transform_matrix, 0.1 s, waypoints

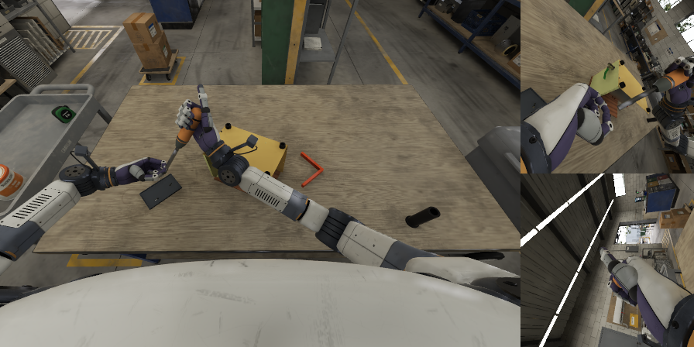R 497 208 429, -7 67 74, 99 15 -4, 0, tips 67 94 79, 21 36 73, 5 31 67, -11 29 64, -28 41 73. L 438 302 208, -25 -96 -14, -92 20 33, 0, tips 17 -43 105, 19 -54 109, 7 -44 66, -10 -42 59, -22 -41 53. Base. Head 0 58. Camera 119 0 720, 53 0 -85, 0 -100 0
right matrix: 0.133 0.988 -0.074 0.497 -0.726 0.148 0.672 0.208 0.675 -0.036 0.737 0.429; gripper: 0.000; thumb: 0.067 0.094 0.079; index: 0.021 0.036 0.073; middle: 0.005 0.031 0.067; ring: -0.011 0.029 0.064; little: -0.028 0.041 0.073
left matrix: 0.290 -0.923 -0.253 0.438 -0.212 0.196 -0.957 0.302 0.933 0.332 -0.139 0.208; gripper: 0.000; thumb: 0.017 -0.043 0.105; index: 0.019 -0.054 0.109; middle: 0.007 -0.044 0.066; ring: -0.010 -0.042 0.059; little: -0.022 -0.041 0.053
base: 0.000 0.000 0.000
head: -0.001 1.011

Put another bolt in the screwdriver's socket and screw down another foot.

right matrix: 0.136 0.988 -0.074 0.496 -0.721 0.150 0.676 0.208 0.679 -0.039 0.733 0.430; thumb: 0.064 0.096 0.080; index: 0.022 0.037 0.069; middle: 0.005 0.035 0.060; ring: -0.011 0.033 0.061; little: -0.028 0.042 0.071
left matrix: 0.258 -0.950 -0.177 0.439 -0.215 0.122 -0.969 0.302 0.942 0.288 -0.172 0.210; thumb: 0.018 -0.046 0.104; index: 0.020 -0.049 0.106; little: -0.021 -0.040 0.054
